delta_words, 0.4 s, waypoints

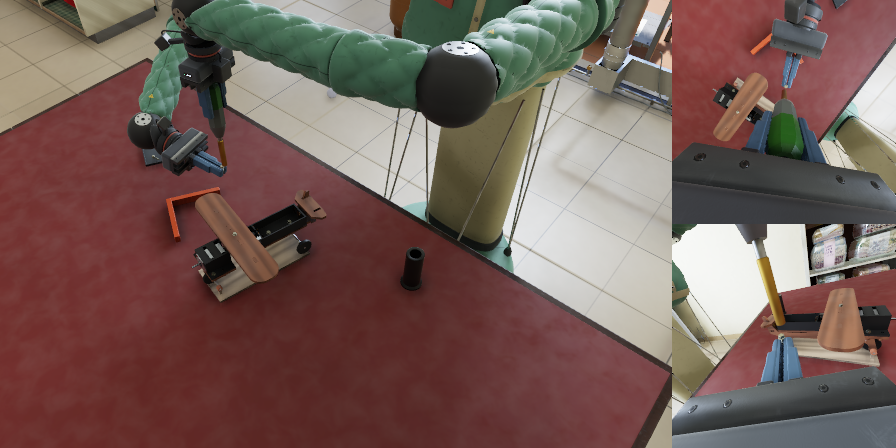R -263 914 988, 86 15 -48, -49 0 -87, 3. L -245 729 976, 0 100 -1, 48 1 88, 33. Camera 1057, 0 74 67, 100 0 0

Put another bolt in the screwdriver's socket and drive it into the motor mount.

R right 4 up 4 near 4 ccw 1 close 3 L up 1 close 13
